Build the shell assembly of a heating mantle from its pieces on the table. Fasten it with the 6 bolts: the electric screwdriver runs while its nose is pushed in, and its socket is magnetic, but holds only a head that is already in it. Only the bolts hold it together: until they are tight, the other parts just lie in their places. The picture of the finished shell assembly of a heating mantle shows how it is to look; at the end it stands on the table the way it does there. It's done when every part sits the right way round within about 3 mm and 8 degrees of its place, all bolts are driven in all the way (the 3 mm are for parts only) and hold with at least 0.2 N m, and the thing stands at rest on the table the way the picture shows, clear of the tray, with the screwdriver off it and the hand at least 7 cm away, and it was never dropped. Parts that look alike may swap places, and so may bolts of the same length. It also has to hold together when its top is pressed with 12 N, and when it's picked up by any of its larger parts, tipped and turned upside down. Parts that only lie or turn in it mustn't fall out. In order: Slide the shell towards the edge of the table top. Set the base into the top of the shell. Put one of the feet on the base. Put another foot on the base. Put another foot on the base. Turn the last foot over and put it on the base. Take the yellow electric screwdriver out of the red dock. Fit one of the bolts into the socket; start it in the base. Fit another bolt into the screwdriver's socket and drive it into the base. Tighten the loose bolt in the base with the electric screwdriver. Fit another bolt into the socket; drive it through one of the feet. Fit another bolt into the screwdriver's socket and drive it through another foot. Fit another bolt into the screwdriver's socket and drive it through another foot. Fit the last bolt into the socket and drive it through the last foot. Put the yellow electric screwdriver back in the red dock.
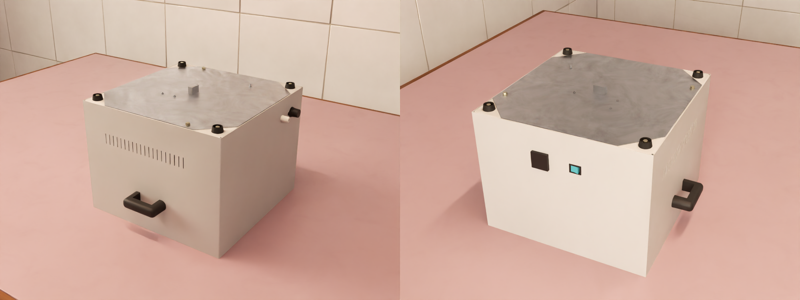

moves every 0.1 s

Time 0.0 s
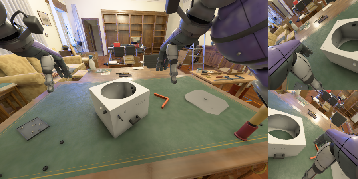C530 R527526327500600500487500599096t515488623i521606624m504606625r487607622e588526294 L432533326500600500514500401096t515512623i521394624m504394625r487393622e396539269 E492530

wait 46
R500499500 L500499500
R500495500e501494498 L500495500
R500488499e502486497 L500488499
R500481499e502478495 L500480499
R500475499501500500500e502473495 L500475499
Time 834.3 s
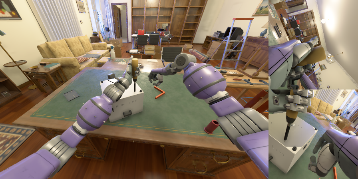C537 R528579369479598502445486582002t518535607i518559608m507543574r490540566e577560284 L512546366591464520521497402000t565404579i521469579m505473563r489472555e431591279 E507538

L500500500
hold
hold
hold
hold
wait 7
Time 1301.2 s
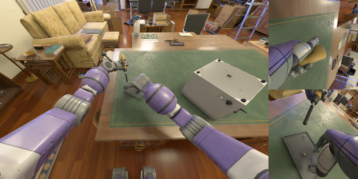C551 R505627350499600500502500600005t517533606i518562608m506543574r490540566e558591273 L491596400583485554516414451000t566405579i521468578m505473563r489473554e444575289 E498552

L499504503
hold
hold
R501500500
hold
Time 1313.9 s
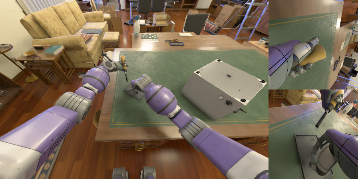C551 R500629349500600500470500595000t518539606i520552608m506544566r490542558e557592272 L491597401583486555516413453000t566405579i521468578m505473563r489473554e445573290 E498552

R505500495500469500500m500501498r500501499
R505500495500469501500r500501498
R505500496499469501500m500501498
R505499496499469501500
R504499495500469501500
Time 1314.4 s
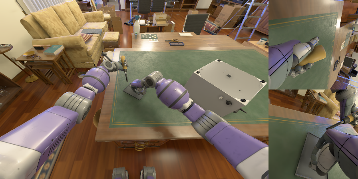C551 R503629347500600500424500565000t518539606i519552608m506545563r490543556e569586276 L491597401583486555516413453000t566405579i521468578m505473563r489473554e445573290 E498552

R504500495500470500500
R505500495500470500500
R505500495499469500500
R505500495499470500500
R504499495500469500500
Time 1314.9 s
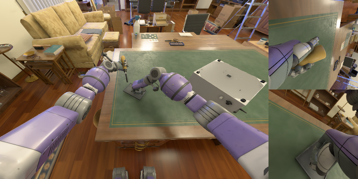C551 R505629344500600500401500515000t518539606i519551608m506545563r490543556e570579282 L491597401582486555516413453000t566405579i521468578m505473563r489473554e445573290 E498552

R504500494500469500500
R504501495499470500500
R503505496499479500500i501495496
R501509498500489500500
R501511499
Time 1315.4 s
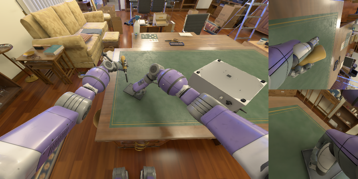C551 R507632342499600499403499477000t518539606i519551608m506545563r490543556e564575288 L491597401582486555516413454000t566405579i521468578m505473563r489473554e445573290 E498552

R500508500t500504499
R500505500
hold
hold
hold
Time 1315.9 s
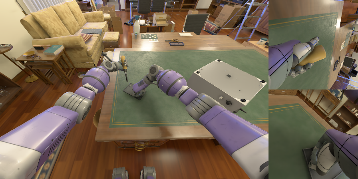C551 R507633342500600499403499478000t518539606i519552608m506545563r490543556e563576288 L491597401583486555516413453000t566405579i521468578m505473563r489473554e445573290 E498552

hold
hold
hold
hold
hold
Rt500503499
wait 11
Rt500501500i500498499
Rt500499500i500501500
hold
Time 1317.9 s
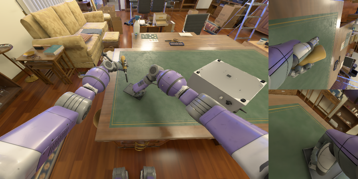C551 R507633342500600499403500478000t518539606i519552608m506545563r490543556e563576288 L491597401583486555516413453000t566405579i521468578m505473563r489473554e445573290 E498552

Rt500498500i500502500
Rt500497500i500503500
Rt500495500i499505500
Rt500498500i499506501
Ri499506501
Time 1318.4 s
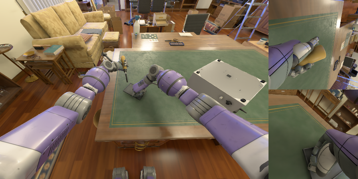C551 R507633342500600499403499478001t517535606i519556607m506545563r490543556e563576288 L491597401583486555516413453000t566405579i521468578m505473563r489473554e445573290 E498552

hold
Ri499504501
hold
hold
R500499499i499501501
R500497499i500500501
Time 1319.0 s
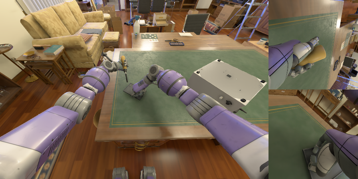C551 R507633342500600499403499478002t517535606i518560608m506545563r490543556e563576288 L491597401583486555516413453000t566405579i521468578m505473563r489473554e445573290 E498552

R500494500
R500491501i500500499m500499505r500498504
R501489501500504500500i500500499m500500506r500497506
R501488500500509500500m500500506r500497507
R502492499500518500500m500500503r500499506
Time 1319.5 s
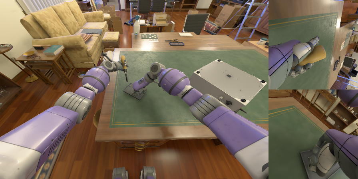C551 R507628342500600499401500486002t517535606i518560608m506545569r490540562e566576287 L491597401583486555516413453000t566405579i521468578m505473563r489473554e445573290 E498552

R502497497500527500500t500499500m500500502e520516479
R502501495500533500500m500500502
R502501495500533501500m500500502r500501501
R501500497500534501500m500500502
R501500497500534500500m500500502r500500501
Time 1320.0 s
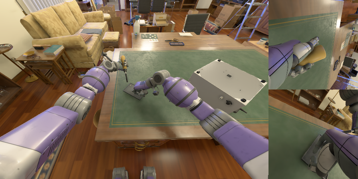C551 R508627340499600499410500544003t517535606i518560608m506544572r490540566e575583276 L491597401583486555516413453000t566405579i521468578m505473563r489473554e445574289 E498552

R501500498500533500500
R501500498500533500500
R500500499500533500500m500499501
R500500499500534500500
R500500500501534500500m500499501
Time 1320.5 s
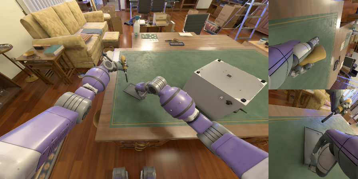C551 R508627340499600500452500588002t517534606i518560608m507544573r490540566e573591267 L491597401583486555516413453000t566405579i521468578m505473563r489473554e445574289 E498552

R500500500500533499500
R500501499500533499500
R500501499500534500500
R503501499499534501500
R508501501497533502500e481502502
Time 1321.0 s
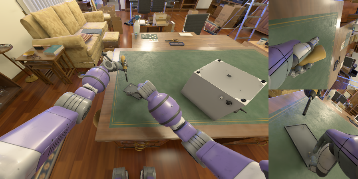C551 R509628340497600500510501599002t517534606i518560608m507543574r490540566e559598261 L491597401583486555516413453000t566405579i521468578m505473563r489473554e445574290 E498552

R517503503494531506500e496496509
R525504507492531510500e505493511
R530505508491529512500
R531504508491529512500
R526504505492526511500e499499502
